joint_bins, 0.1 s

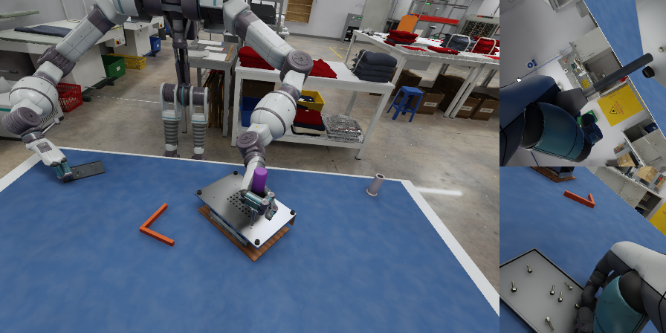R joints 25 49 -33 88 82 -50 -43, 597 -316 765, -3 10 -99, 63 77 6, 1, tips 24 43 133, 27 73 135, 9 54 92. L joints 62 53 -78 79 -35 -41 29, 879 507 992, 65 75 -9, -76 65 1, 0, tips 48 -74 130, 29 -47 86, 8 -46 84. Torso joints 567. Base. Camera 1327 406 1461, -80 2 -60, -5 99 10

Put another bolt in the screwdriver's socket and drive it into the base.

128 128 128 128 128 128 128 2 128 128 128 128 128 128 128 128 128 128 128 128 128 128 128 128 0 128 128 128 128 128 128 128 128 128 128 128 128 128
